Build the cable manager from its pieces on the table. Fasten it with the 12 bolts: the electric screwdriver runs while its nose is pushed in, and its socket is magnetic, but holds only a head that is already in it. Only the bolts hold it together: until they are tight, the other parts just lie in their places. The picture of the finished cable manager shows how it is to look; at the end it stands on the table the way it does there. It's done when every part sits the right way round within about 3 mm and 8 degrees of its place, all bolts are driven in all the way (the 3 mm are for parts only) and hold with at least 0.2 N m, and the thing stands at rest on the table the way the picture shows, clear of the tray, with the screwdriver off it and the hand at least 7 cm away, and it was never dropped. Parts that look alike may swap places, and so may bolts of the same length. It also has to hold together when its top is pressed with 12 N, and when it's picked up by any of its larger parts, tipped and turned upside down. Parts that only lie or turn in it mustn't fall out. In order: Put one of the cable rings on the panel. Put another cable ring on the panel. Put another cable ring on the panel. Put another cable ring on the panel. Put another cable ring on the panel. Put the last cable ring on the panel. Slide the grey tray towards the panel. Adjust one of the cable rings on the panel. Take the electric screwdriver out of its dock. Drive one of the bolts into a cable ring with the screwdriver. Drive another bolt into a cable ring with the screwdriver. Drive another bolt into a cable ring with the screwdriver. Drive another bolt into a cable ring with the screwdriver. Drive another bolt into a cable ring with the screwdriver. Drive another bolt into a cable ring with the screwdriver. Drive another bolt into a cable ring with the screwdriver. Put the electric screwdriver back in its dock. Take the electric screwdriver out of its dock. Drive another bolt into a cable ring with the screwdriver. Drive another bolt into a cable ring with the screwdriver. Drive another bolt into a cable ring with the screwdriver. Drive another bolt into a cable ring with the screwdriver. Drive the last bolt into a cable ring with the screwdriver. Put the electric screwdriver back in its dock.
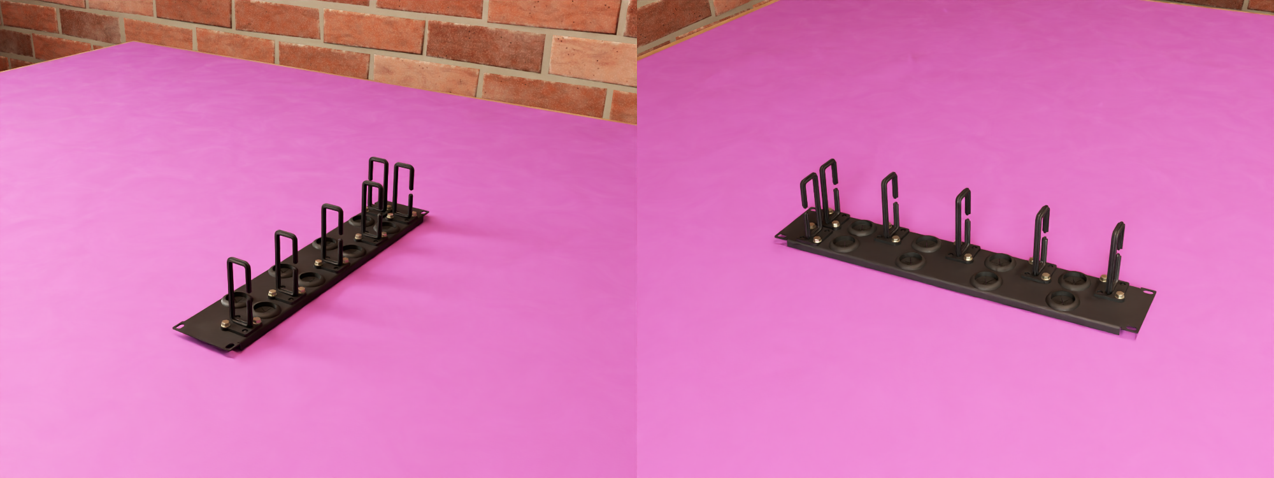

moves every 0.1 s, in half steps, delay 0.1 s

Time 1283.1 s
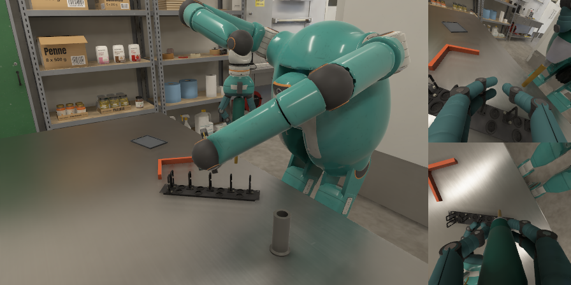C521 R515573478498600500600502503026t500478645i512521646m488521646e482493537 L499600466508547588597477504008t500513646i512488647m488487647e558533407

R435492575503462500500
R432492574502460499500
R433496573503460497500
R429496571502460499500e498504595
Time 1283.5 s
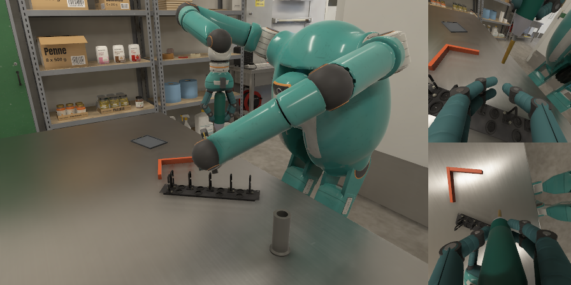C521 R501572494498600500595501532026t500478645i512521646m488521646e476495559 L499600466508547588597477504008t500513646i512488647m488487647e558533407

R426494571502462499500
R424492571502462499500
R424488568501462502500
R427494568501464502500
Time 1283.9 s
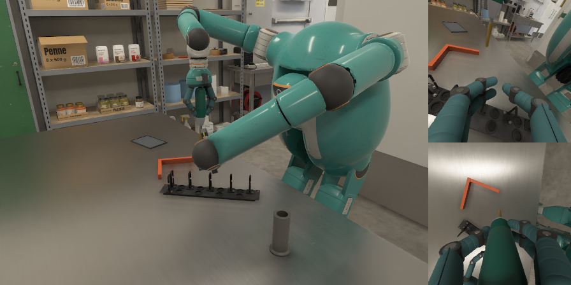C521 R485571509499600501582500557026t500478645i512521646m488521646e477497580 L499600465508547588597477504008t500513646i512488647m488487647e558533406

R430496566502464499500e521504566
R426494564502464499500
R424494562500466500500
R424502565502468499500m500478491
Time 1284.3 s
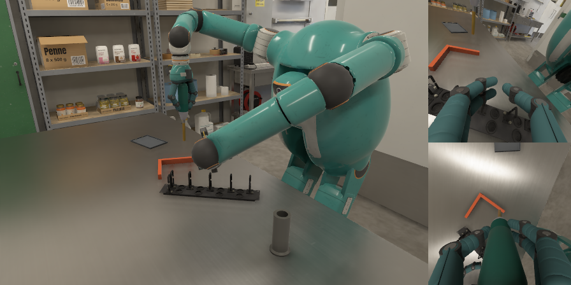C521 R467571525500600501562500579026t500478645i512521646m488521646e482499597 L499600466508547588597477504008t500513646i512488647m488487647e558533407

R423500564500470500500
R426502564500472500500
R430504566500472500500
R430506566500474500500
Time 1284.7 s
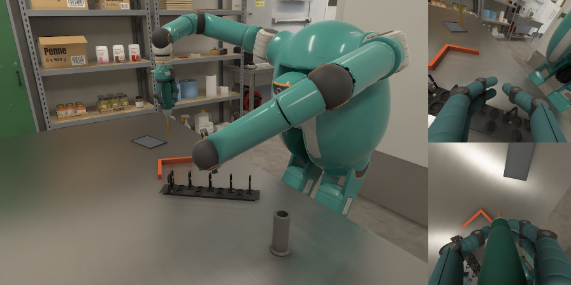C521 R450572539501600500544499590026t500478645i512521646m488521646e485501604 L499600466508547588597477504008t500513646i512488647m488487647e558533407

R430508566500474500500e507504512
R431512564501476502500 Le499500498
R430512566501478502500e501506504
R434520570503480497500
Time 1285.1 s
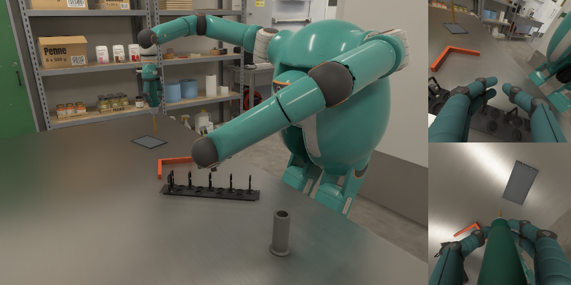C521 R437574552500600501529499596026t500478645i512521646m488521646e486502607 L499600466508547588597477504008t500513646i512488647m488487647e558532408

R428498567498480501500
R436514571500482500500
R439518571500482500500
R441516570500484500500
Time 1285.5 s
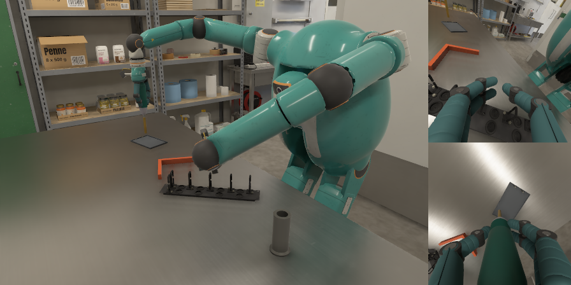C521 R421577568501600500514500599026t500478645i512521646m488521646e484506605 L499600466508547588597477504008t500513646i512488647m488487647e558533408

R445520569501486502500
R457522558501488502500
R470522548501490502500
R487522529500494500500e495508494
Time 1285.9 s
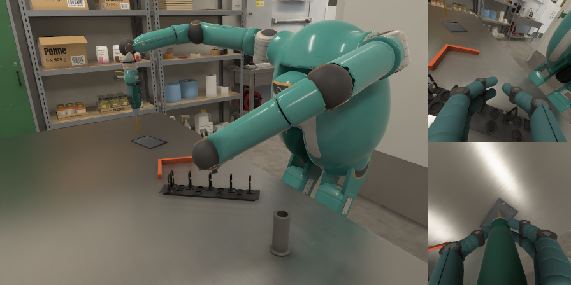C521 R411583581501600501505499600026t500478645i512521646m488521646e481511602 L499600466508547588597477504008t500513646i512488647m488487647e558533408

R500524513
R507518502
R508510501501500502500
hold
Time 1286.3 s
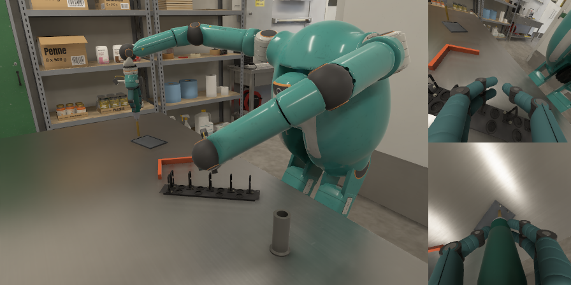C521 R412587583501600501504499600026t500478645i512521646m488521646e481512602 L499600465508547588597477504008t500513646i512488647m488487647e558533407

hold
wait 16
R500498500
R497500500
R491502502
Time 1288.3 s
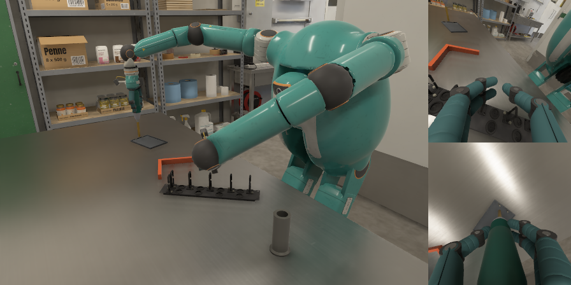C521 R412587583501600501504499600026t500478645i512521646m488521646e482512603 L499600466508547588597477504008t500513646i512488647m488487647e558533407

R486504501
R483508501
R486508501
R491508502
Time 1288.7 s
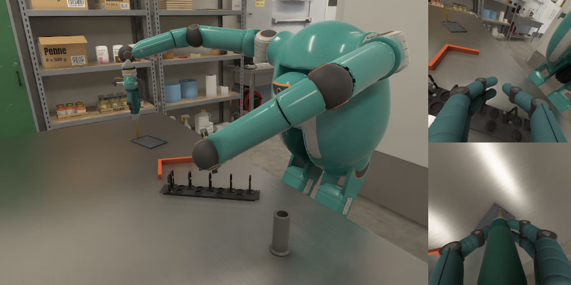C521 R409589584501600501504499600026t500478645i512521646m488521646e479515599 L499600466508547588597477504008t500513646i512488647m488487647e558533407

R497506503
R498506501
R500506500m500478491
R502502499
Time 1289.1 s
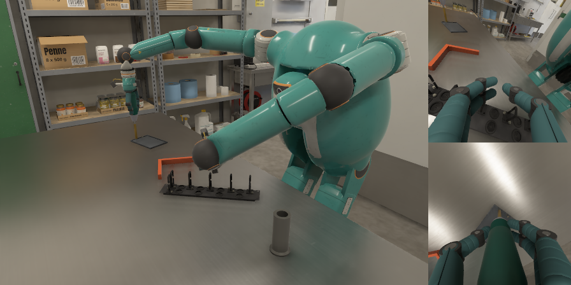C521 R408590584501600501504499600026t500478645i512521646m488521646e479516598 L499600466508547588597477504008t500513646i512488647m488487647e558533407

R505500496500494500500
R506500495500486500500
R506500495500468500500
R505500496498446501500
